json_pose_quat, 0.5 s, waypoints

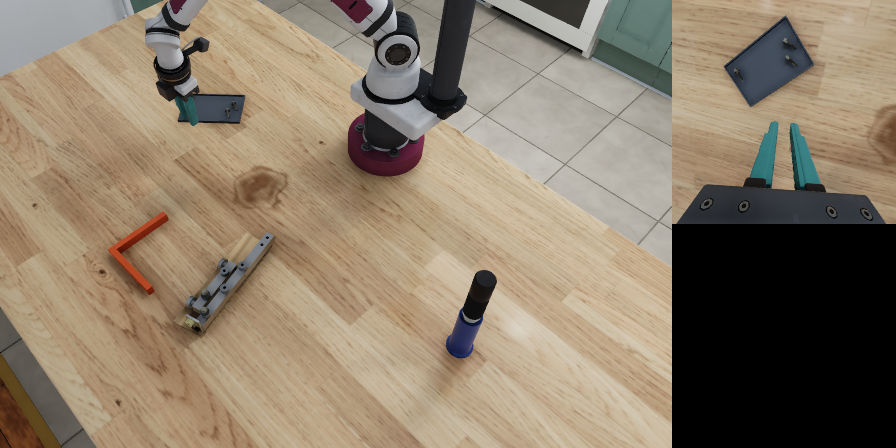R 295 -320 77, -9 -15 -98, -10 98 -14, 17. Camera 710 585 940, -41 -43 -80, -72 69 0
{"arm": {"position": [0.295, -0.320, 0.077], "rotation": [0.051, 0.046, -0.995, 0.074], "gripper": 0.017}}

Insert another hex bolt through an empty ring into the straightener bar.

{"arm": {"position": [0.224, -0.426, 0.051], "rotation": [-0.009, 0.307, -0.947, 0.098]}}
